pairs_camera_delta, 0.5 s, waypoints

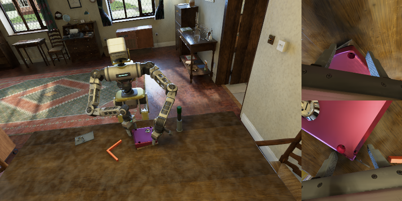R -141 243 1330, 26 84 48, -51 54 -67, 71. L 44 289 1239, -10 72 69, -57 52 -63, 71. Base. Camera 987, -11 -82 -57

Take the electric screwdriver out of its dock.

R: position x=-61 y=-54 z=-33 rotation rx=-3.5 ry=-5.1 rz=-3.9 | L: position x=+33 y=-68 z=-35 rotation rx=-1.0 ry=-3.5 rz=-5.4 grip=-21 | base forward=+0 left=+0 turn_left=+0.0
